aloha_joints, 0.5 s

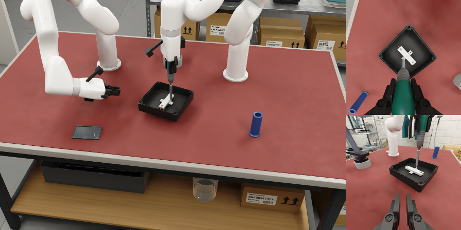R joints -56 40 51 122 31 74 -137, 428 -194 875, -40 86 -32, 90 43 0, 12. L joints -69 19 116 123 -19 67 -4, 391 50 1002, 1 0 -100, -87 -50 -1, 30. Camera 1718 254 1869, -76 -11 -64, -15 99 0
[-1.204, 0.339, 2.022, 2.139, -0.339, 1.169, -0.074, 0.34, -0.979, 0.702, 0.886, 2.133, 0.533, 1.294, -2.392, 0.13]

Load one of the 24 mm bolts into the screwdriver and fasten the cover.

[-1.194, 0.331, 2.017, 2.135, -0.331, 1.167, -0.073, 0.00, -0.979, 0.702, 0.886, 2.133, 0.534, 1.294, -2.392, 0.13]
